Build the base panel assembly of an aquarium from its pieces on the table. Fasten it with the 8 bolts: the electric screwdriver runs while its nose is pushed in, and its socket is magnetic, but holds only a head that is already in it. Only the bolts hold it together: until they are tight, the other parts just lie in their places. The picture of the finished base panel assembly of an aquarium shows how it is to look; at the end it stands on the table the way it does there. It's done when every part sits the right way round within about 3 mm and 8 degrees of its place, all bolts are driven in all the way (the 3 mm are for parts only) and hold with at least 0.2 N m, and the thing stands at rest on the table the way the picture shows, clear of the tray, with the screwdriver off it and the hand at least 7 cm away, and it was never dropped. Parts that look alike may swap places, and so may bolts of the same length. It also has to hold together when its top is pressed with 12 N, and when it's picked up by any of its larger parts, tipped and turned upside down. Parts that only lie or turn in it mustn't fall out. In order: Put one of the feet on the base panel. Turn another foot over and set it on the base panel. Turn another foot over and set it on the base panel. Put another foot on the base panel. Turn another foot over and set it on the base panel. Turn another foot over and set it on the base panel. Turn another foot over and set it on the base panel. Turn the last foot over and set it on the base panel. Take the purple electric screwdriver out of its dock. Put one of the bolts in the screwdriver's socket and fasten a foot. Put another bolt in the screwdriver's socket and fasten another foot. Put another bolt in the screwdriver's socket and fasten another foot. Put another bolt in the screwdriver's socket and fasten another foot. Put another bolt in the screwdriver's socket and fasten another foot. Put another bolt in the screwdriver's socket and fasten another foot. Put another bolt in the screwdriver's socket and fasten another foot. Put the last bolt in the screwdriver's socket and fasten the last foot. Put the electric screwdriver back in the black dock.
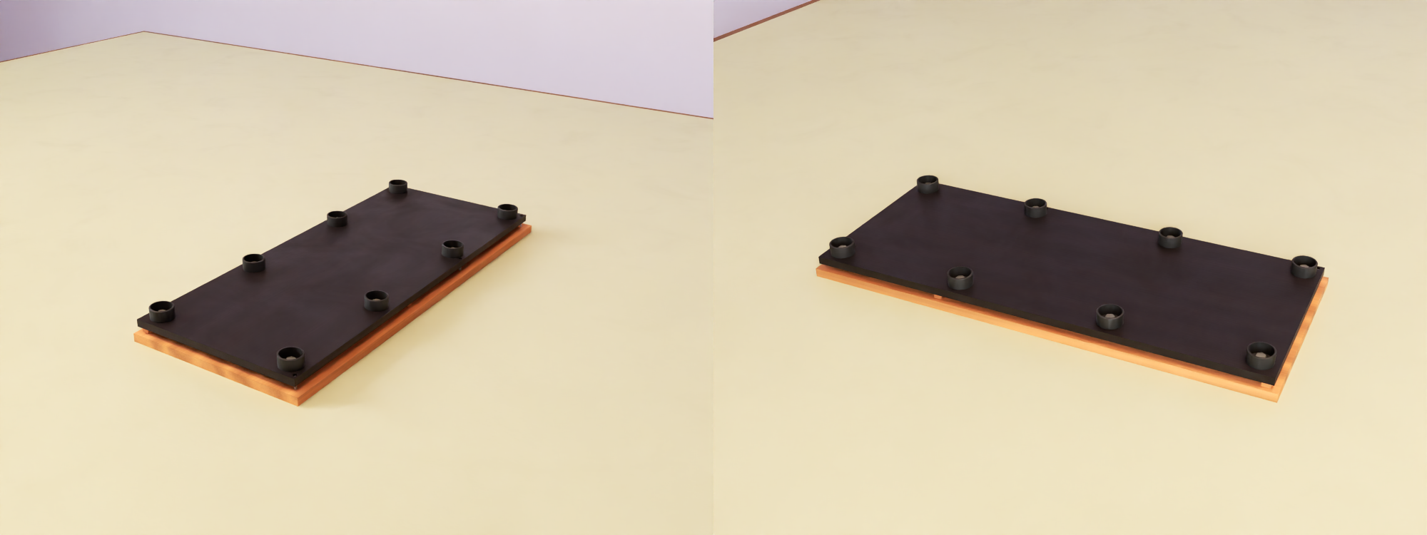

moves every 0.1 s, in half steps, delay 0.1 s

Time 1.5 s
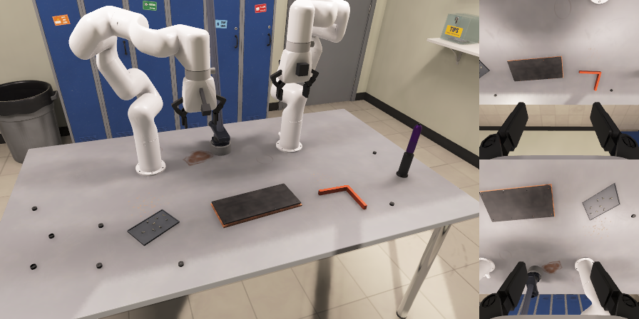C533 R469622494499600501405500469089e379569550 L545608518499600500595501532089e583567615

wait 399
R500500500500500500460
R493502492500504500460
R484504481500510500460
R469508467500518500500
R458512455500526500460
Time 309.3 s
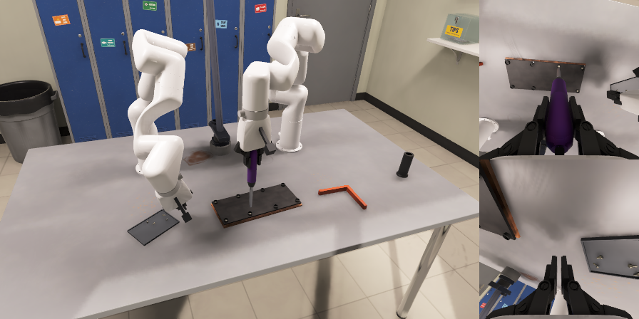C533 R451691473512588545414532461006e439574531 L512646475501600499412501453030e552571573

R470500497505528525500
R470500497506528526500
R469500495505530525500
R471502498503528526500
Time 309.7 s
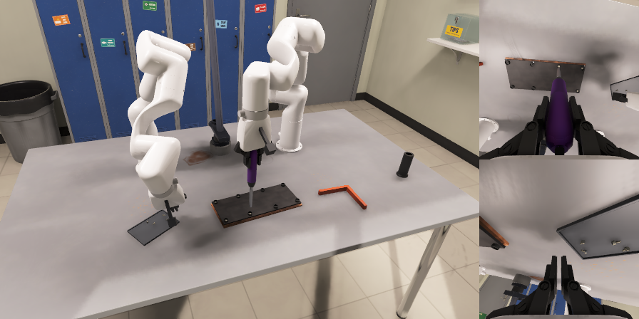C533 R444691472506588547403516481006e442576531 L512646475501600499412500453030e552571573

R473506497502526524500
R480514498504520519500
R482522497503516512500
R492524498500508507500
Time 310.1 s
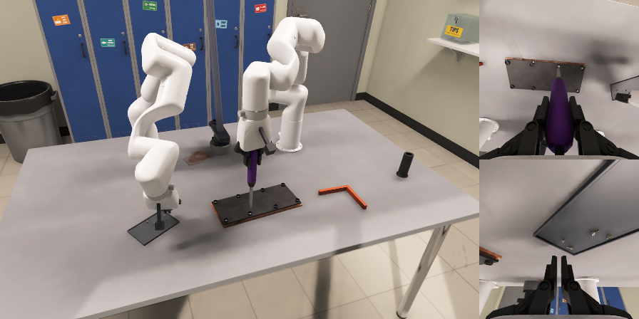C533 R439693471501587548400502499006e446579530 L512646475501600499412500453030e552571573

R496520500
R498512501
hold
R502500499500500500500
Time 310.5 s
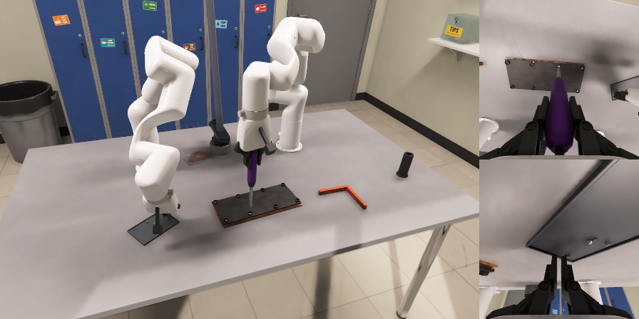C533 R438697471500588548400500501006e448581528 L512646475501600499412500453030e552571573

hold
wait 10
R500502500
R500506500
R499510498
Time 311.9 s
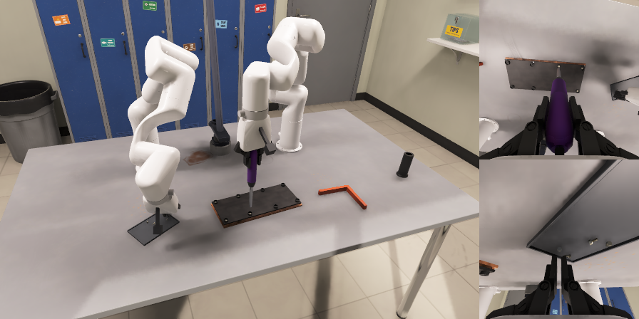C533 R439697471500588548400499501006e448581528 L512646475501600499412500453030e552571573

R499512498
R500510500
R501506502
hold
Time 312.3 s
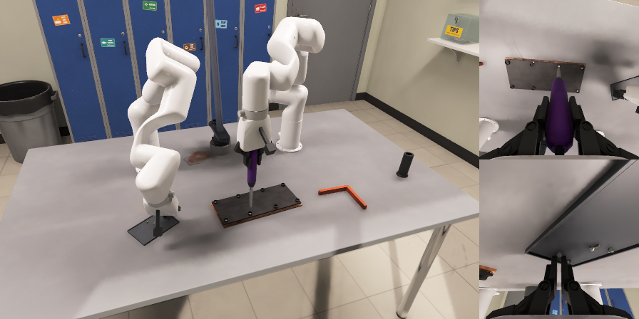C533 R439699471500588548400499501006e449582527 L512646475501600499412500453030e552571573

R500502500
R500502500500500500495
hold
hold
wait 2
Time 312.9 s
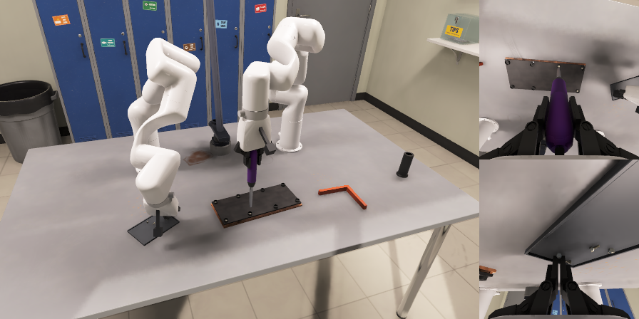C533 R439699471500588548400499501003e449582527 L512646475501600499412500453030e552571573

hold
hold
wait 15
R500498500 L501494502
R501490502 L500488504500496500500
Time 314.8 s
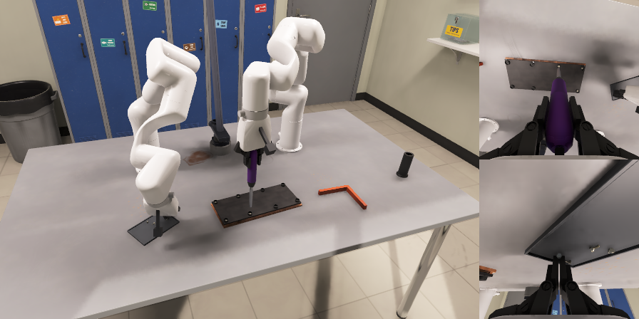C533 R439699471500588548400499501002e449582527 L512646475501600499412500453030e552571573

R506480503500496496500 L502480515500490500500
R512474505498492492500 L505474529500482500500
R522476506496488486500 L509472543500474500500
R532482507492484479500 L512472553500468500500
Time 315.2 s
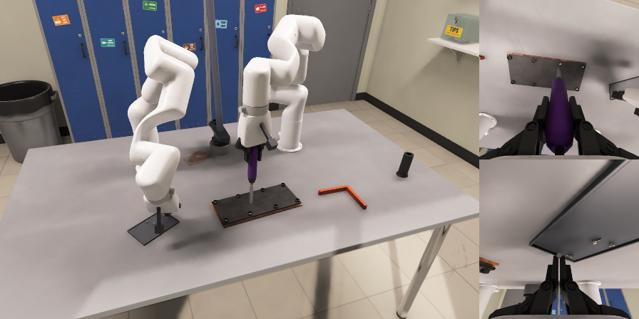C533 R440696472501588548400502498002e447580529 L512642478501600499415500447030e553569576

R539488512490480476500 L511474558500464500500
R545492513488476472500 L513472562500462500500
R545494513488476472500 L511474558500464500500
R546494515488474472500 L511478554502468499500
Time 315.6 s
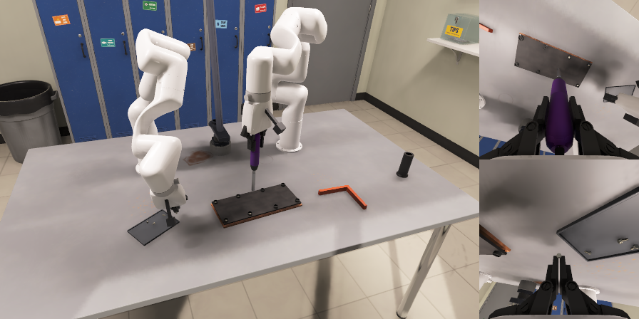C533 R447693473510590543403518484002e440574533 L515637489501600499431500427030e557566587

R546494515487476473500 L507482540502476499500
R547492512486476471500 L507488528502484499500
R545492513484476472500 L504492514500492500500
R545494513483476475500 L500494504500496500500
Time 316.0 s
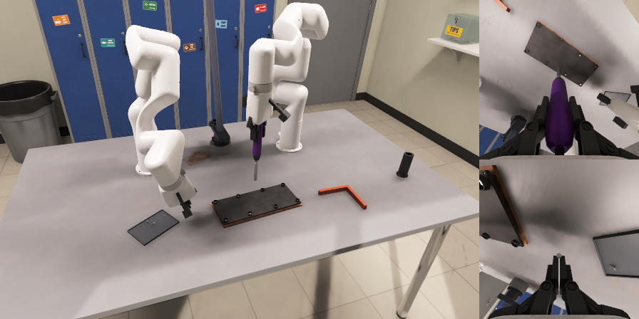C533 R457691476521591537413534464002e432570536 L517634499501600500446500416030e559564596

R546496515483474475500
R545494513483476475500
R544494512480476474500
R545494513480476474500
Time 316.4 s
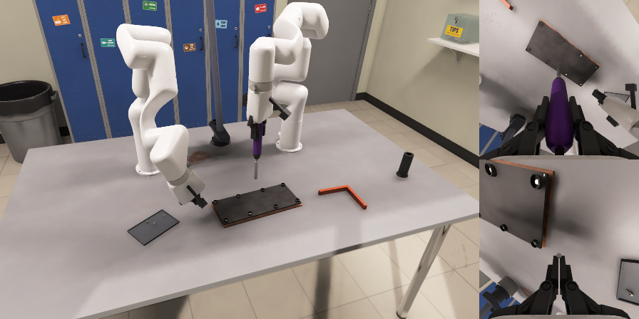C533 R466690479531590531428543445002e424567538 L517633499501600500448500415030e560564596

R546494515480476474500
R543492514480478477500
R545492513478478478500
R545494513478478478500
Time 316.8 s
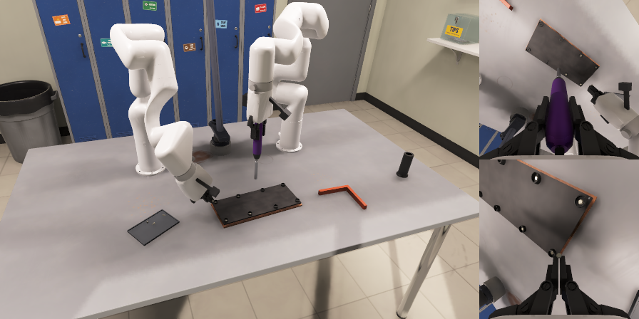C533 R475689482542588524447545428002e419566539 L517633499501600500447500415030e560564596

R546494515478476478500
R546494515475476477500
R546494515474478478500
R545494513475480480500
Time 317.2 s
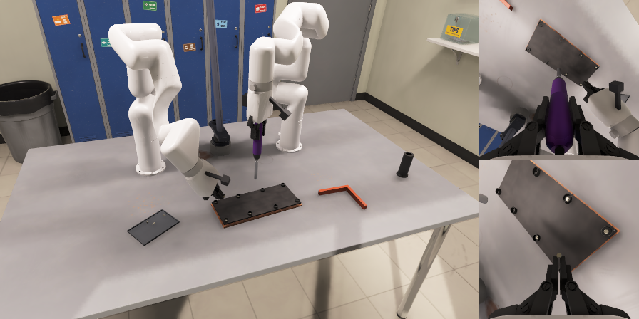C533 R484687485552584518468538413002e418565540 L517633499501600500447500415030e560564596

R545492511475478480500
R544494512473478481500
R545494513472478479500
R545492513473480481500
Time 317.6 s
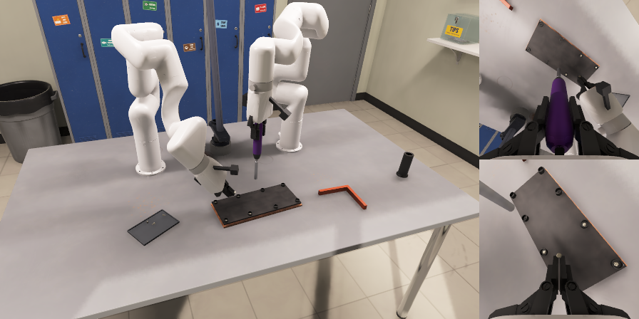C533 R494686488561579511487524404002e420566541 L517633499501600500447500415030e560564596

R547492512474482483500
R548494511475484485500
R547494509480488489500
R548492507486492492500e529506513
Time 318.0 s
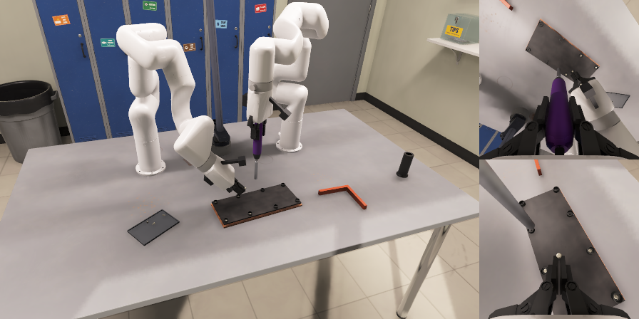C533 R503685490569572505501506400002e424566542 L517633499501600500447500415030e560564596

R537494504
R527496503
R513496499
R505498501
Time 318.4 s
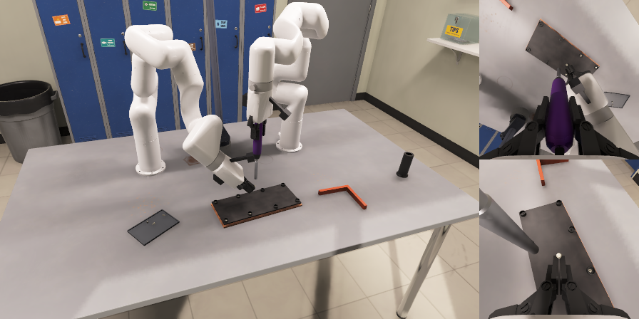C533 R511684491571570503505500400002e428567545 L517633499501600500447500415030e560564596

hold
hold
R500500500
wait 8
R500500507
R499498514500504500500
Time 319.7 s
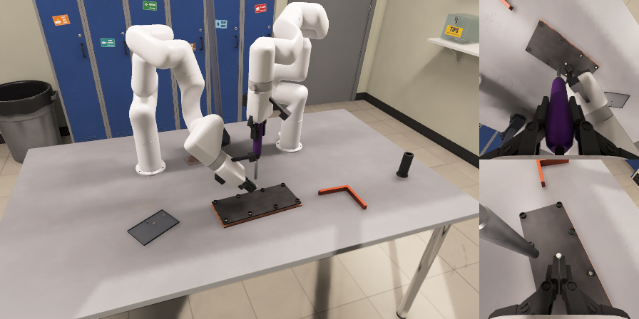C533 R512684491571570503505500400002e429567545 L517633499501600500447500415030e560564596

R499496526500506500500
R499496533500506500500
R499498533500504500500
R500496523
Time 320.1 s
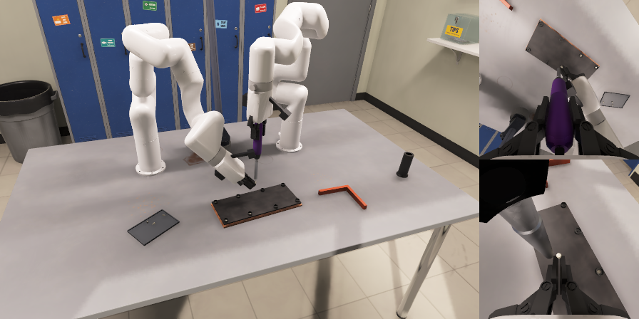C533 R511683497572570501501500400002e425566545 L517633499501600500447500415030e560564596

R498496513
R501496506
hold
R502496499
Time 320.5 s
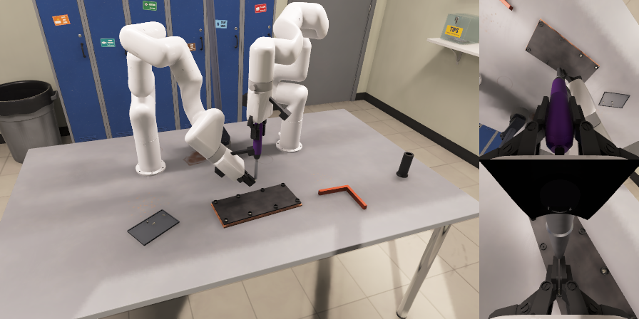C533 R511682499571570501501500400002e423566545 L517633499501600500447500415030e560564596

hold
R499496498
R500496500
R500494500
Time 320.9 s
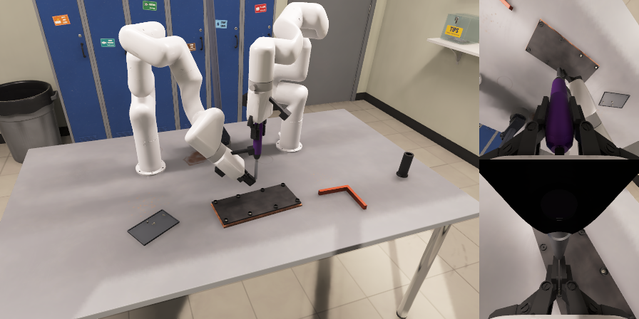C533 R511682499572570501501500400002e422566545 L517633499501600500447500415030e560564596

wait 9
L500500500
hold
hold
R500500500500500500514
R500500500500500500504
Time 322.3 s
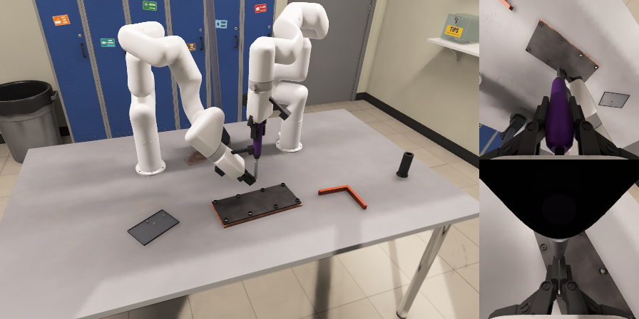C533 R511681499571570501501500400002e422566545 L517633499501600500447500415030e560564596

hold
hold
hold
R493502500
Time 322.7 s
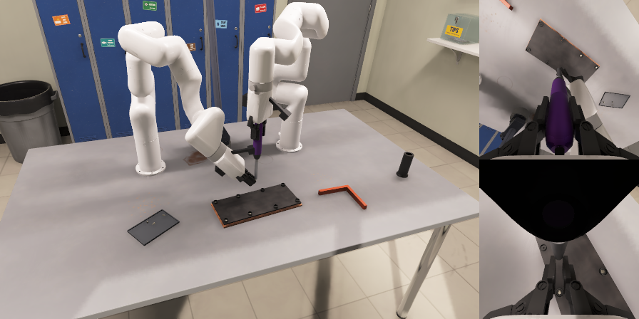C533 R511681499571570501501500400010e422566545 L517633499501600500447501415030e560564596

R486504499
R480514498499498503500
R480524498498496508500
R486540499499496514500 L505500504
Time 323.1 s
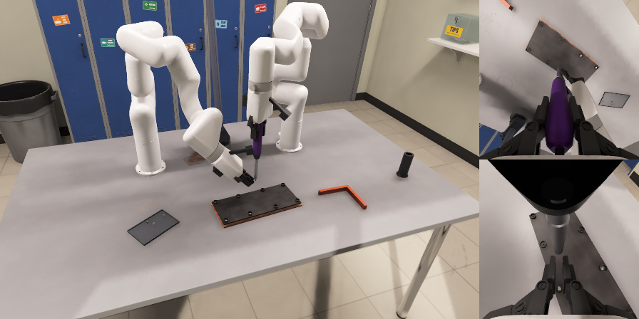C533 R509682499571570501501500400010e421565545 L517633499501600500447500415030e560564596

R497548499500496516500 L510504513
R504550500499496514500 L518512522
R506542499499498510500 L523522528
R505530501500498504500 L527536531
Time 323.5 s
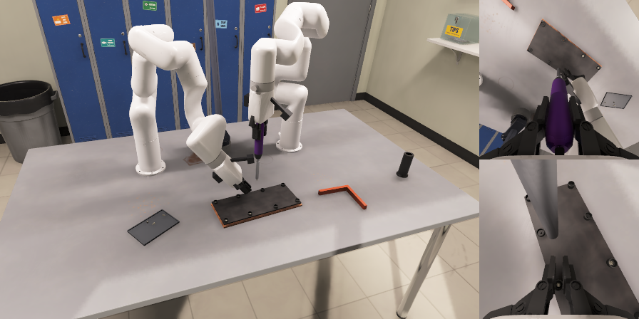C533 R508691499563577502504500400010e431568546 L518635502501600500447500415030e561564599

R503518501 L527544531
L520548526
R500502500 L516548519
L509540511
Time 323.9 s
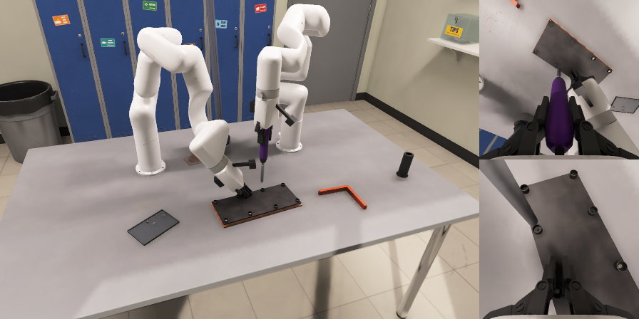C533 R509696499562579503505500400010e436570547 L524644508501600500448500415030e563564605

L505528504
L500516500
L500512500
hold
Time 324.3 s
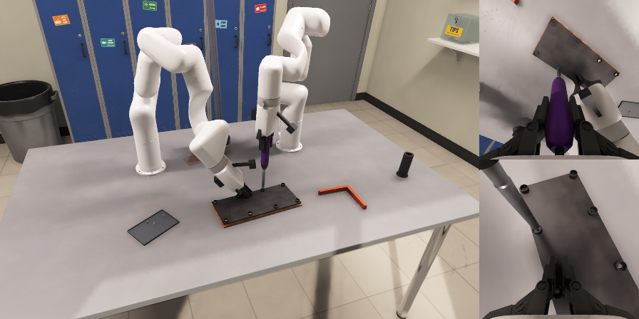C533 R509696499562579503505500400010e436570547 L525651509501600500448501415030e563564605

L500500500
hold
hold
hold
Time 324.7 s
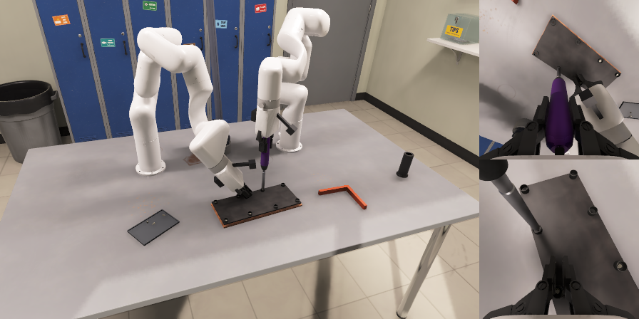C533 R508696499562579503505500400010e436570547 L525651509501600500447500415030e563564605

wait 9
R500502500 L500500500
R500504500 L501502502
L499504503
L500504500
L499504498
hold
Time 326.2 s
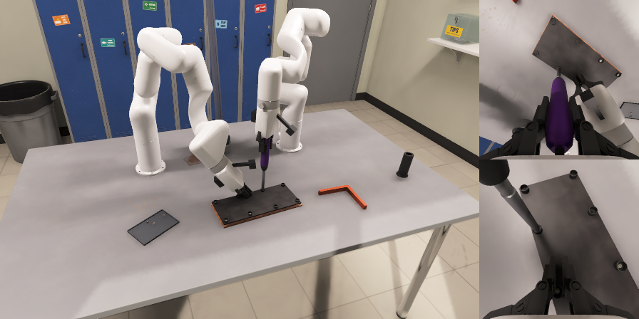C533 R508696499562579503505500400010e436570547 L525652509501600500447500415030e563564605

hold
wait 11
R500506500 L500500500
hold
R500508500
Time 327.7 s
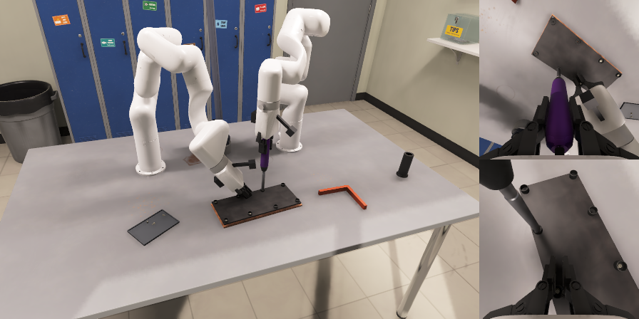C533 R508696499562578503505500400010e436570547 L525653509501600500447500415030e563564605

L500500500
L500502500
L500504500
hold
hold
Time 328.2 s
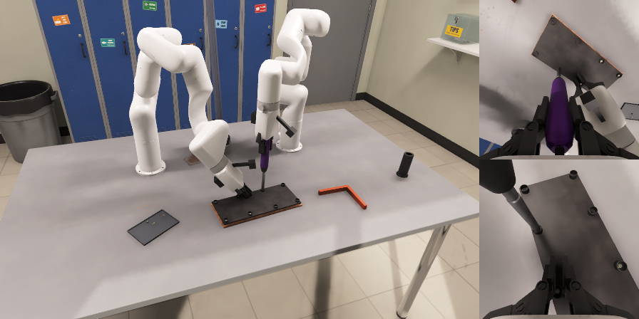C533 R508696499562578503505500400010e436570547 L525653509501600500447500415030e563564604

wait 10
L500504500
L500508500
L500510500
L500510500
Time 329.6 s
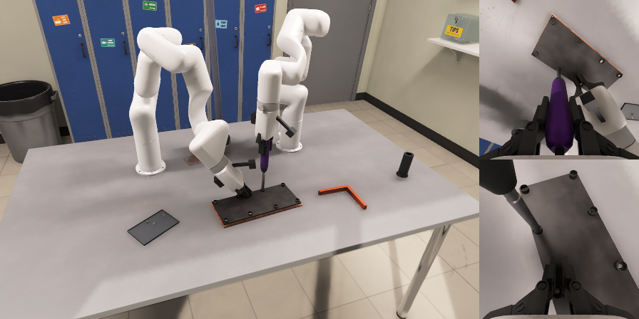C533 R508696499562578503505500400010e436570547 L525654509501600500447501415030e563564604

L500510500
hold
hold
hold
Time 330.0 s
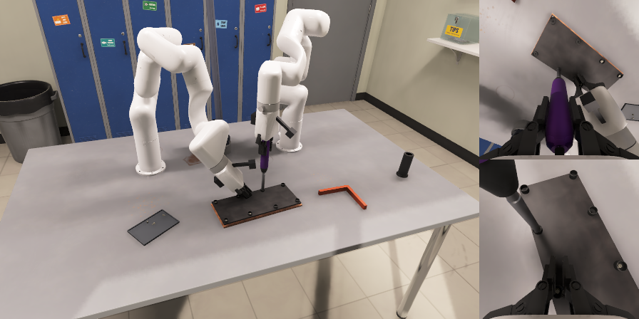C533 R508696499562578503505500400010e436570547 L525654509501600500447501415030e562564604

hold
hold
hold
hold
